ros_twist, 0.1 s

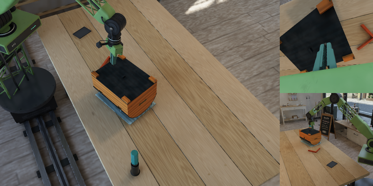R 947 -70 243, -4 -19 -98, -82 57 -8, 6. Base. Camera 1572 -1023 1368, -28 57 -77, 90 43 -1

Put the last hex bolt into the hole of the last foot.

twist: {linear: {x: 0.000, y: 0.000, z: 0.000}, angular: {x: 0.00, y: 0.00, z: 0.00}}
gripper: {position: 0.000}
cmd_vel: {linear: {x: 0.232, y: -0.161}, angular: {z: -0.01}}
